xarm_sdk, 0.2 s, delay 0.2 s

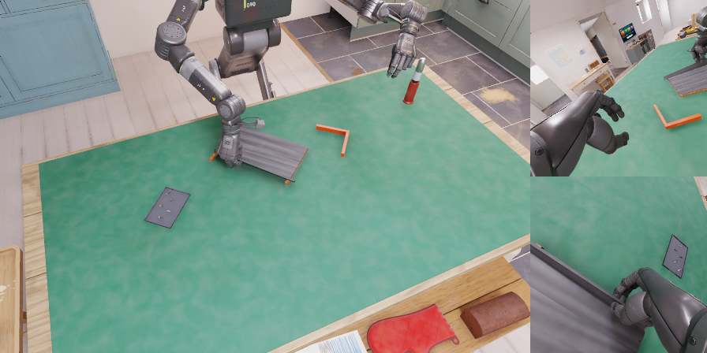R 570 -285 805, -27 31 -91, 65 -64 -41, 0, tips 15 39 123, 23 54 125, 6 54 123, -10 44 56, -22 41 51. L 545 321 1001, 15 -33 -93, -83 47 -30, 28, tips 15 -26 124, 23 -68 125, 6 -68 125, -10 -40 66, -21 -39 59. Base. Camera 1478 -563 1826, -60 25 -76, 38 92 1
right.set_servo_cartesian([570.1, -285.1, 805.1, -155.8, -1.4, 44.6])
right.set_gripper_position(2)
right.move_thumb(15.4, 38.7, 122.7)
right.move_index(22.5, 54.2, 124.8)
right.move_middle(6.0, 53.6, 123.4)
right.move_ring(-9.8, 43.6, 55.6)
right.move_little(-22.1, 41.5, 51.1)
left.set_servo_cartesian([545.0, 321.1, 1001.3, -161.9, -11.7, -123.6])
left.set_gripper_position(244)
left.move_thumb(14.8, -25.7, 123.8)
left.move_index(23.5, -67.9, 125.1)
left.move_middle(6.3, -68.5, 125.2)
left.move_ring(-9.9, -40.2, 65.8)
left.move_little(-21.2, -39.1, 59.4)
base.move(0.0, 0.0, 0.0)

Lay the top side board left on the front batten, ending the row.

right.set_servo_cartesian([570.6, -284.3, 799.3, -155.8, -1.5, 44.4])
right.set_gripper_position(0)
right.move_thumb(16.8, 53.0, 117.0)
right.move_index(21.5, 45.1, 121.8)
right.move_middle(5.2, 46.9, 119.7)
right.move_ring(-9.8, 43.7, 55.4)
right.move_little(-21.9, 41.5, 51.3)
left.set_servo_cartesian([545.1, 321.0, 1001.5, -161.9, -11.7, -123.6])
left.move_thumb(14.7, -26.2, 124.2)
left.move_index(23.5, -68.0, 125.0)
left.move_middle(6.2, -67.8, 125.1)
left.move_little(-20.7, -39.2, 59.1)
